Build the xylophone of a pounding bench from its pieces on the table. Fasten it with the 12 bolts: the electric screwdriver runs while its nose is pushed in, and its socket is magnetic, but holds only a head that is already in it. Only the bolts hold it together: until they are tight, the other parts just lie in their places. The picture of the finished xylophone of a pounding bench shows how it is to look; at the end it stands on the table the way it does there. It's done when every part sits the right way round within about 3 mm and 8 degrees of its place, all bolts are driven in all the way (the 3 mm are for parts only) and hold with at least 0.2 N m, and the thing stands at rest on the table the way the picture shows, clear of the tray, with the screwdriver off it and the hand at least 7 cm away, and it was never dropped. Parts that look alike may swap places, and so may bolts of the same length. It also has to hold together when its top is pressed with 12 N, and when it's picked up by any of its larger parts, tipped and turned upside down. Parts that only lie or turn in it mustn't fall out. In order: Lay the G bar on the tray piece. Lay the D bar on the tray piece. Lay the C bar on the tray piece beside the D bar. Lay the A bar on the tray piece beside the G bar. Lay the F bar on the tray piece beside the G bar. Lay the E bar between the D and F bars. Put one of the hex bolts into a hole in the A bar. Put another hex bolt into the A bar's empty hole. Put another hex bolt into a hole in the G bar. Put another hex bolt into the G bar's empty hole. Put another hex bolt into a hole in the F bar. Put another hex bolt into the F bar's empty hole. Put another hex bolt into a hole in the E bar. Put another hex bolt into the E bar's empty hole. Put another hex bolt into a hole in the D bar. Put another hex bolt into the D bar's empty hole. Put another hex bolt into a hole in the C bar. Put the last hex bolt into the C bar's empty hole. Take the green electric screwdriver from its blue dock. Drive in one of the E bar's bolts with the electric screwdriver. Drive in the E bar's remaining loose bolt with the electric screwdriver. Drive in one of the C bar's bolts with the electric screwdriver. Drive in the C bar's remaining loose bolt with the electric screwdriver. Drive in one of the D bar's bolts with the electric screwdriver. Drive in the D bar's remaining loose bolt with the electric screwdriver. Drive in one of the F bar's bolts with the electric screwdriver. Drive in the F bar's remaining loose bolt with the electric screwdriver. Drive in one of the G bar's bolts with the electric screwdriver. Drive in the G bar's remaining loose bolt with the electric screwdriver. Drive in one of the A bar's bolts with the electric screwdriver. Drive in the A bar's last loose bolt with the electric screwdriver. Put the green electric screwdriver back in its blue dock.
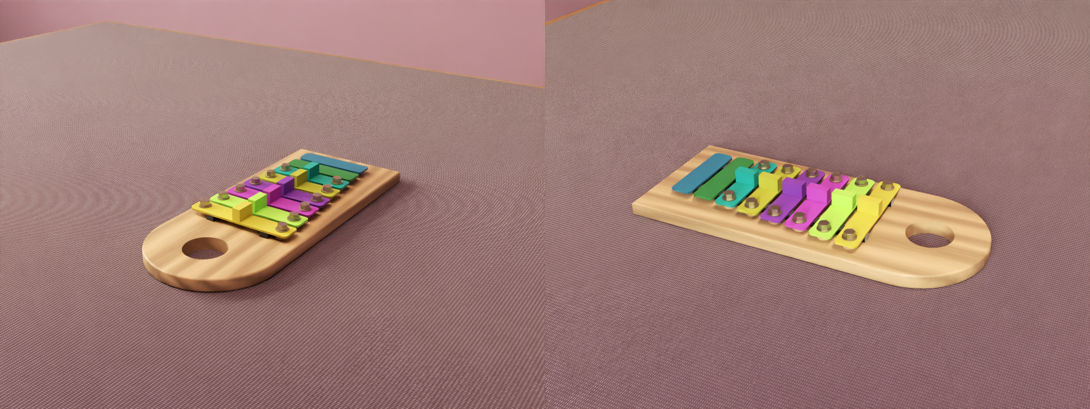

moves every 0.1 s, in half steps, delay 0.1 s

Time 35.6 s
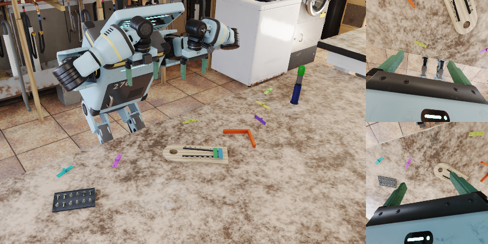C531 R462639564499600499578501562110e401620533 L514653611500600500422500438110e559626667

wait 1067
L500502500500500500460
L499512504500502500460
L501524508500502500460e504500515
L500544512500504500460e505494527
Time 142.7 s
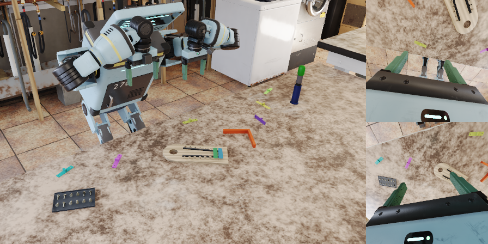C531 R462639564499600499578501562110e401620533 L514655612500600500421500439077e560627668

L498560514500506500460e506496534
L497574516500508500460
L499584518500508500471
L499588520500508500500e512540522
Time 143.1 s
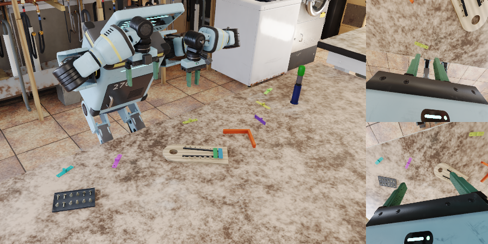C531 R462639564499600499578501562110e401620533 L514671615500600500418500443020e562630673

L496588524500508500500
L496584524500508500500
L498582522500508502500
L500586522500508502500
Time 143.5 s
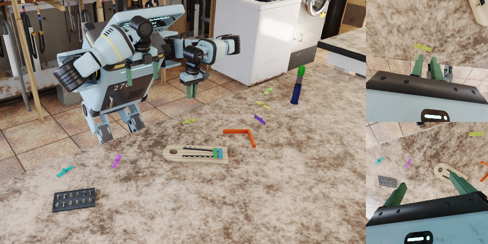C531 R462639564499600499578501562110e402620533 L513689620500600500415500448020e564640678

L501584520500508500500
L501582520500508500500
L501580518500506500500
L499570516500506500500
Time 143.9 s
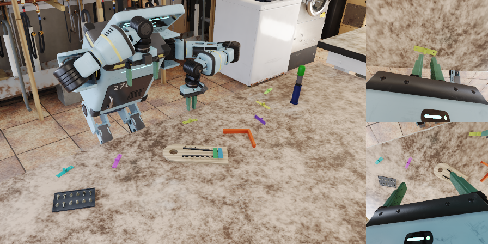C531 R462639564499600499578501562110e402621533 L513707624500600500412500453020e565650682

L498556510
L499540504
L500524502
L500512500
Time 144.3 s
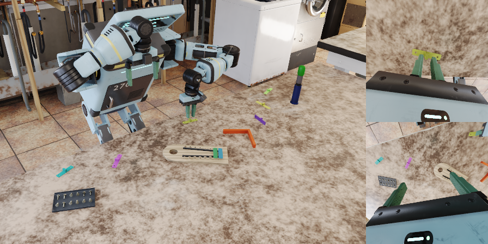C531 R462639564499600499578501562110e402621533 L513717626500600500411500454020e564655683

hold
hold
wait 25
L500504500
L500508500
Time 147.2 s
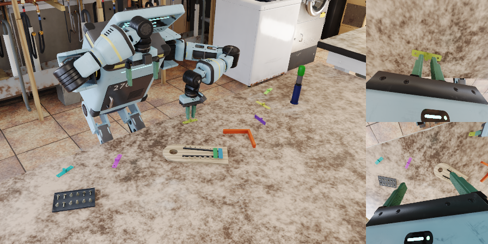C531 R462639564499600499578501562110e402621533 L513717625500600500411500454020e564655683

L500514500
L500516502
L500514502
L500510502
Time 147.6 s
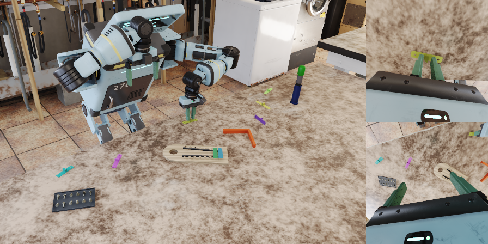C531 R462639564499600499578501562110e402621533 L513720626500600500411500454020e564657683

hold
hold
L500500500500500500480
hold
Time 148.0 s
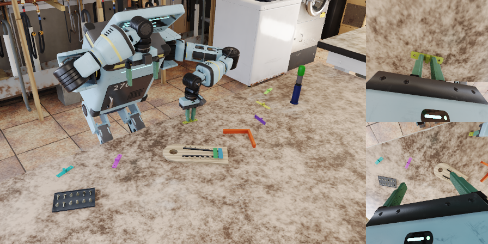C531 R462639564499600499578501562110e402621533 L513721626500600500411500454019e564657683

hold
hold
hold
L500496500
L500488498
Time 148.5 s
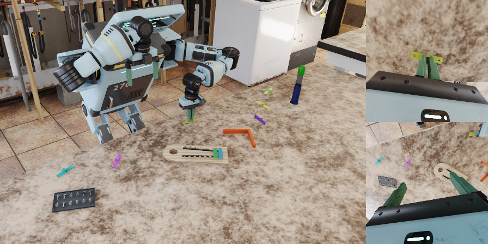C531 R462639564499600499578501562110e402621533 L513721626500600500411500454007e564657683

L500478498
L501468496
L503464484500494500500
L505462468500488500500
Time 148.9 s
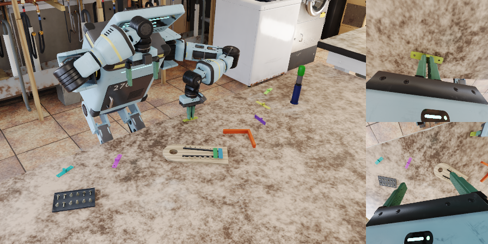C531 R462639564499600499578501562110e402621533 L513716625500600500411500454007e564655682

L511466447500478500500
L514472429500472500500e495482446
Re496494501 L514478419500466500500
L515482413500464500500
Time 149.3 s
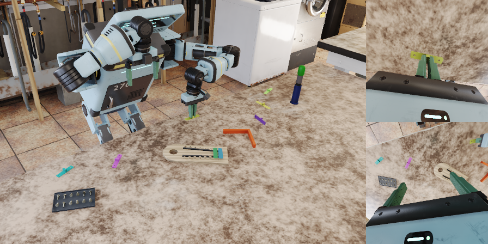C531 R462639564499600499578501562110e402620533 L516709613500600501421500439007e563651671

L517486412498464500500
L517492412500462500500
L520492410498462498500
L520492410498462498500
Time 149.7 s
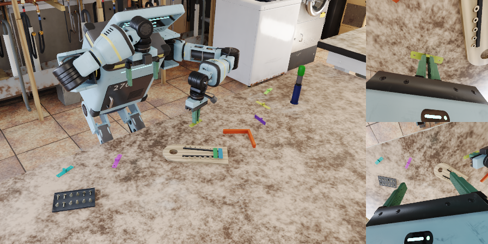C531 R462639564499600499578501562110e401620533 L519706594499600501441500419007e559650657

L520494410498462500500
L520500410498464500500
L518504408498464500500e463498433
L516506407500462498500
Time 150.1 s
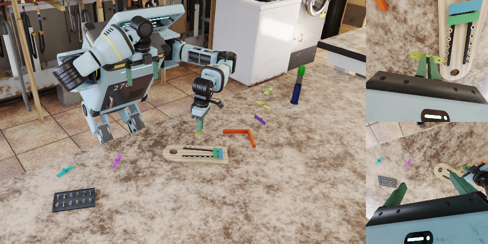C531 R462639564499600499578501562110e401620533 L524705574499600500466500406007e552650643

L516510418498464498500
L517516428498470500500
L513520446498478500500
L508524463498486498500
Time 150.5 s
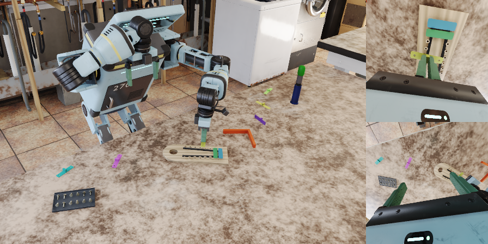C531 R462639564499600499578501562110e401620533 L527708557499600501490501401007e543652631

L505524483498494498500
L501520494500498500500
L500512498
L500506500
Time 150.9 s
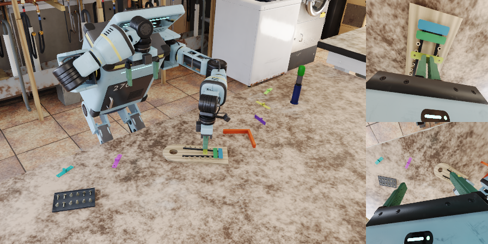C531 R462639564499600499578501562110e401620533 L528712554500600500495500400007e541654629

hold
hold
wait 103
L500504500
L502508500
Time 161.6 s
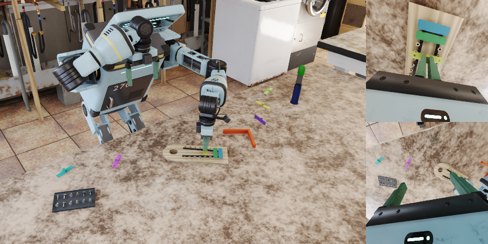C531 R462639564499600499578501562110e401620533 L528713554500600500494500400007e542654629

L502512500
L500512500
L500512500
L500510500
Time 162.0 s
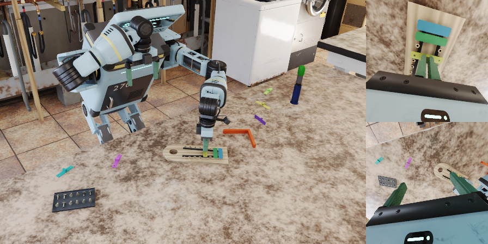C531 R462639564499600499578501562110e401620533 L528715554500600500494500400007e541656629

L500508500e500496500
L500506500
L500502498500500500514
L500502500500500500507
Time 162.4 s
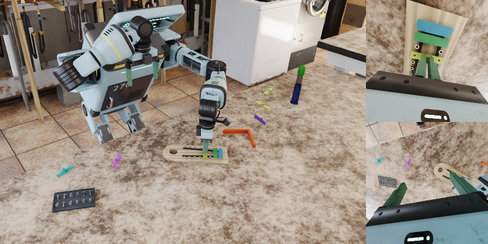C531 R462639564499600499578501562110e401620533 L528717554500600500494500400008e541656629

hold
hold
L500496500
L500490500
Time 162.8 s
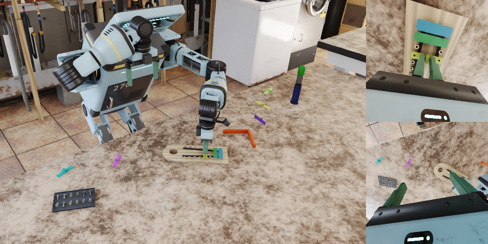C531 R462639564499600499578501562110e401620533 L528717554500600500494500400014e541656629

L502480502
L503472507
L509468518500502500500
L521468534500504500500
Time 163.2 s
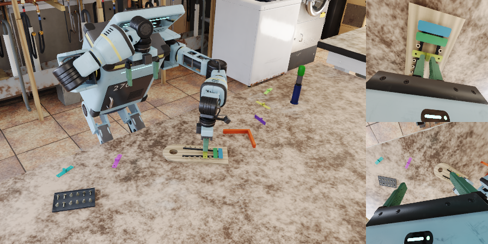C531 R462639564499600499578501562110e401620533 L528712555500600500494500400014e543653631

L534474552500506500506
L545486569500508500500
L553494582502508500500e553492580
L556494587502508502500
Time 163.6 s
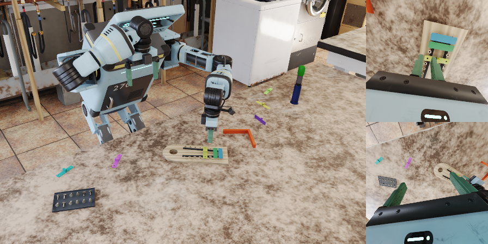C531 R462639564499600499578501562110e401620533 L536708567500600500489500401020e554651645

L556492587500508502500
L556492585500508500500
L559492583502508500500e528492586
L557492583502510500500
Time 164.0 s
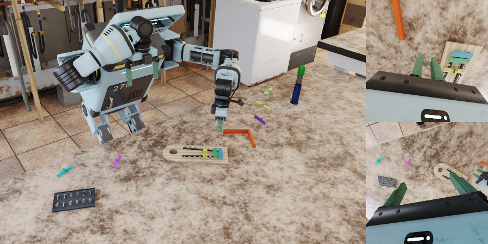C531 R462639564499600499578501562110e401620533 L548706586500600500483500401020e562650665

L557492583500510500500
L554498585502508500500
L556494585500508500500
L554498585500508500500e503494586
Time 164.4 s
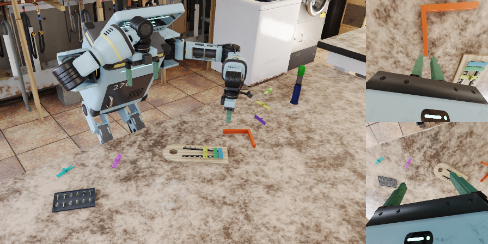C531 R462639564499600499578501562110e401619533 L561705604500600500477500403020e565650684

L556498587502508500500
L558496585502508500500
L556498585500508500500
L554500585500508500500
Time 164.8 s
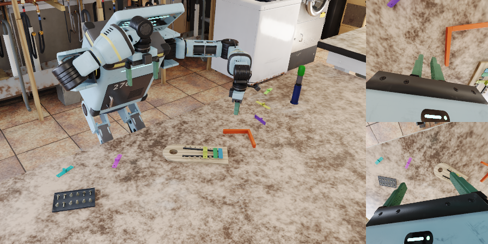C531 R462639564499600499578501562110e401619533 L573704623500600500471500404020e563649701

L554500586500508500500
L556502587500508500500
L556504585500508500500
L554504585502510500500
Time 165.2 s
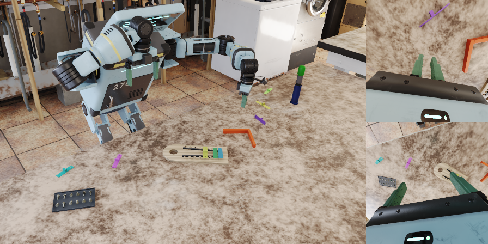C531 R462639564499600499578501562110e401619533 L584704641499600500465499406020e559649716

L554504586502510498500
L554504585500508498500
L556504585500508500500
L556504587500508500500
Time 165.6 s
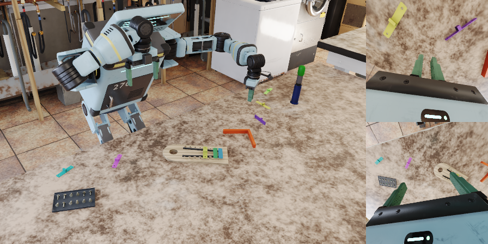C531 R462639564499600499578501562110e401619533 L596705660500600500458500409020e555649726

L556506587500508500500
L554506586500508500500
L552508584500508498500
L555510583500508498500
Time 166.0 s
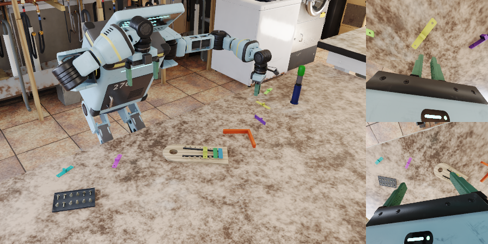C531 R462639564499600499578501562110e401619533 L608706679499600500453499412020e552648732

L557510583502508500500
L557510581502508500500
L559510583500510498500
L556510587500510498500
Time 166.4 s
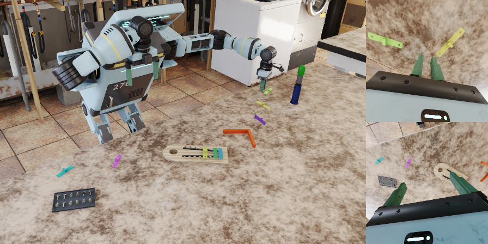C531 R462639564499600499578501562110e401619533 L620709697499600500447500415020e552649731

L552510584500508498500
L549512578500508498500
L542518564
L529524544502504500500
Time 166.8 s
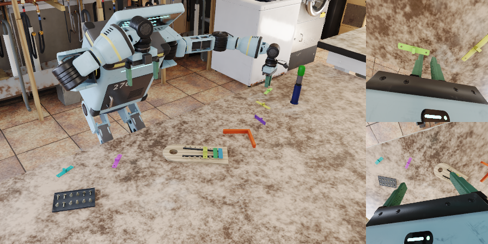C531 R462639564499600499578501562110e401619533 L631711714500600500442500419020e556651725

L516526523
L509522508
L504516503500500498500
hold
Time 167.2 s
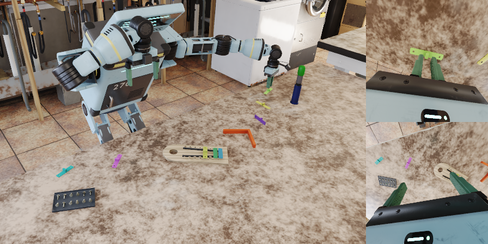C531 R462639564499600499578501562110e401619533 L634716719500600500441500419020e558653720

hold
hold
hold
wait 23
L500504500
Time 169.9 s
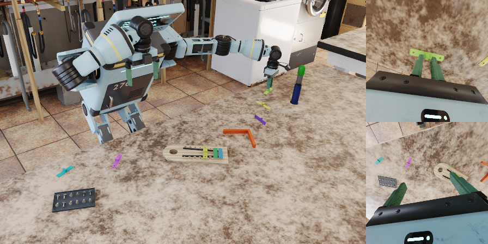C531 R462639564499600499578501562110e401619533 L634717719500600500441500419020e557653721

L500508500
L500514500
L500518500
L500516500
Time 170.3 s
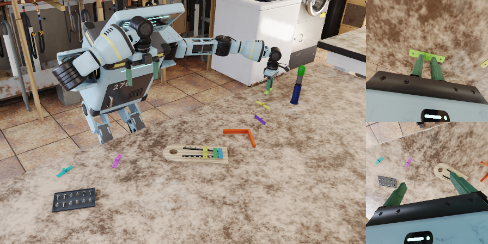C531 R462639564499600499578501562110e401619533 L634719719500600500441500419020e558654720

L500514500
hold
hold
L498500500500500500480
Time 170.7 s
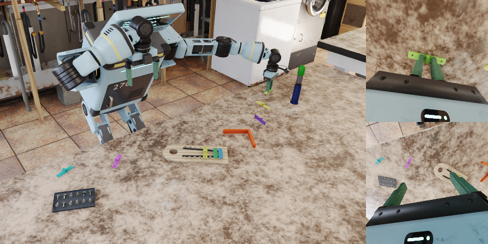C531 R462639564499600499578501562110e401619533 L634721719500600500441500419020e558655720

hold
L500500500
hold
hold
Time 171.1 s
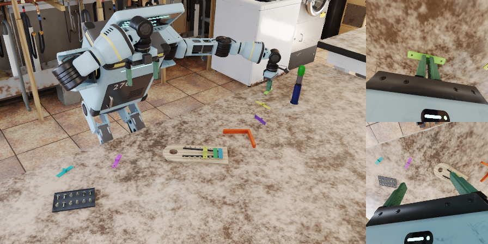C531 R462639564499600499578501562110e401619533 L634721719500600500441500419007e558655720

L500496500
L500490500
L498480498
L499470496
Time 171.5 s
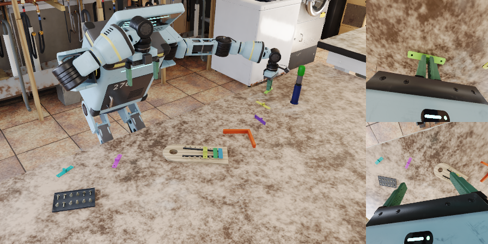C531 R462639564499600499578501562110e401619533 L634719719500600500441500419007e557654721

L490464486
L480464474500498500500
L465472455500496500500
L452480439500494502500
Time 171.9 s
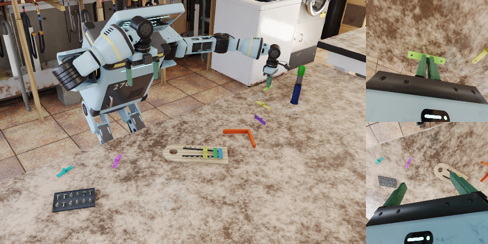C531 R462639564499600499578501562110e401619533 L630712713501600500442501418007e554650728

L442486425500492502500
L435486418500492502500
L433488417498492502500
L437488418498492502500
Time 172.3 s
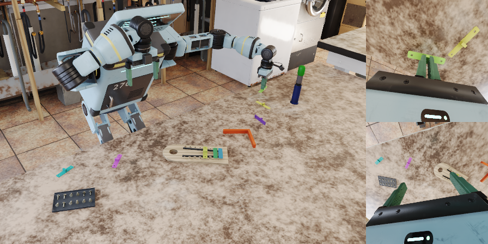C531 R462639564499600499578501562110e401619533 L617709696500600500447501415007e550648735

L437490416500490502500
L438490414500490502500
L438492414500492502500
L439494418500492502500
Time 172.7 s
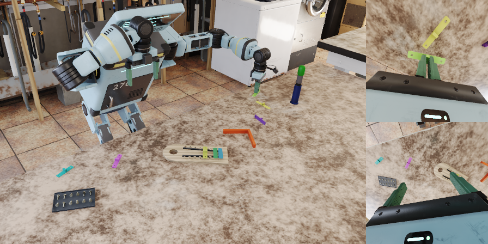C531 R462639564499600499578501562110e401619533 L604707678500600500453500412007e550648734

L439496420500492500500
L439494418500492500500
L441494419500492500500
L440494414498492502500e521506459
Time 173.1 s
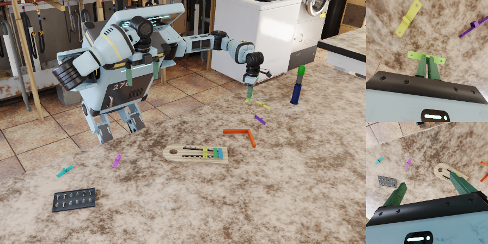C531 R462639564499600499578501562110e401619533 L590705661500600501459501409007e554650728

L439496416498492502500
L439498418500492500500
L439502420500492500500e524512443
L441498419500492500500
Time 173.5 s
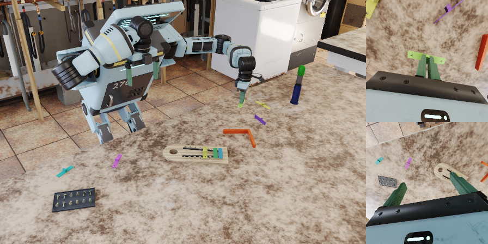C531 R462639564499600499578501562110e401619533 L577705643500600500464500407007e559652718

L441496419500492500500
L439498418500492502500
L439500418500492502500e517506424
L439498416500492500500
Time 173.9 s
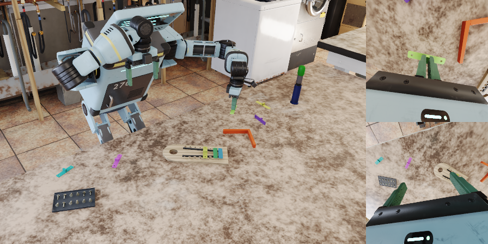C531 R462639564499600499578501562110e401619533 L564705625499600501470500405007e563654702

L437496416498492500500
L435498416498492500500
L437502418500492500500
L439502416500492500500
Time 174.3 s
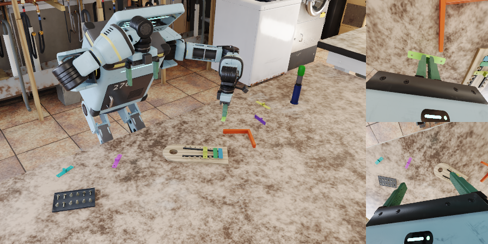C531 R462639564499600499578501562110e401619533 L551704607500600500476500403007e564657683

L439504416500492500500e488504407
L437504418500492500500
L435504418498492500500
L437502418498492500500
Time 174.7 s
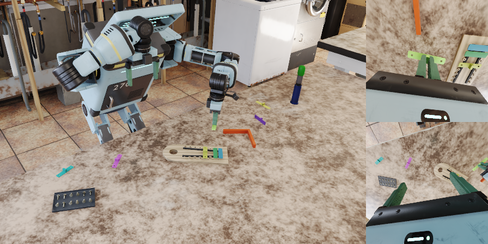C531 R462639564499600499578501562110e401619533 L537705589500600501482500402007e560658662

L437504418498492500500e463500410
L437506418500492500500
L437508418500492500500
L437508420498492500500
